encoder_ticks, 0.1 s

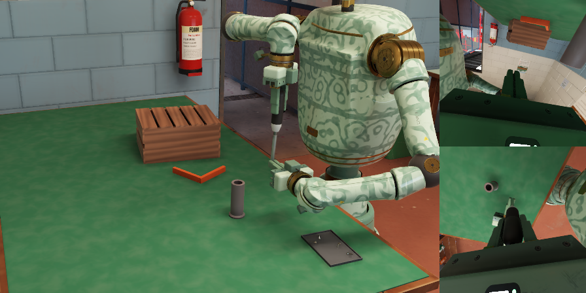R joints 104 -9 -84 85 136 -116 14, 366 127 323, 0 0 -100, -87 -50 0, 31. L joints 11 42 -28 96 156 -77 101, 370 129 152, 0 -100 0, 100 0 0, 2. Torso joints 342. Base. Camera 1082 1272 741, -39 -84 -37, -91 42 2
3232,1941,1088,3017,3592,723,2209,31,2178,2523,1725,3138,3817,1175,3197,2,342,0,0,2048

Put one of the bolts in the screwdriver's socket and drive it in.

3234,1940,1087,3016,3594,722,2210,0,2177,2523,1726,3137,3818,1174,3196,11,342,0,0,2048
